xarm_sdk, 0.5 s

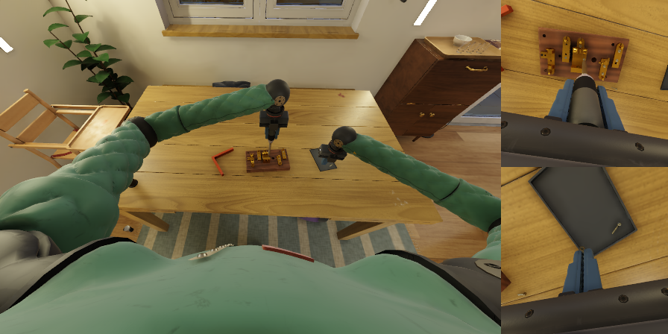R 630 -354 55, 10 -1 -99, -12 -99 -1, 2. L 657 -70 208, 0 -1 -100, 0 -100 1, 31. Camera 134 -1 763, 54 3 -84, 4 -100 0
right.set_servo_cartesian([630.3, -353.8, 55.5, -179.7, -5.8, -7.2])
right.set_gripper_position(12)
left.set_servo_cartesian([656.9, -69.6, 208.2, 179.3, -0.2, 0.0])
left.set_gripper_position(238)

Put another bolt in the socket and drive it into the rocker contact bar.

right.set_servo_cartesian([608.0, -314.0, 90.2, -179.6, -21.8, 40.2])
right.set_gripper_position(0)
left.set_servo_cartesian([590.4, -101.9, 250.6, 142.1, -0.6, 0.6])
left.set_gripper_position(161)
